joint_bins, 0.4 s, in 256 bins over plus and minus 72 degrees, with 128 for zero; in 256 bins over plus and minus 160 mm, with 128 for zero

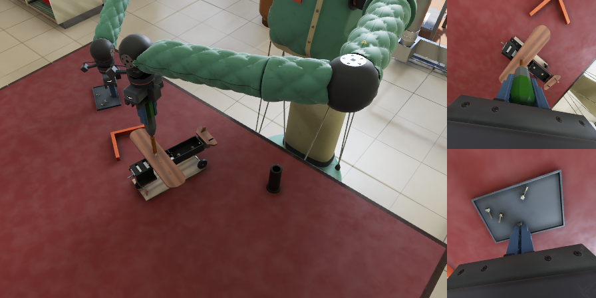R joints 56 79 -83 108 -105 67 64, 607 -567 15, 0 0 -100, -54 -84 0, 3. L joints 96 17 -97 92 -85 84 -4, 778 -106 299, 0 0 -100, -98 -21 0, 33. Torso joints 713. Camera 1254 583 1057, -51 -44 -74, -65 76 0

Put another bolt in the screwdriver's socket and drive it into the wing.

128 128 128 128 128 128 128 0 128 128 128 129 128 128 128 47 128
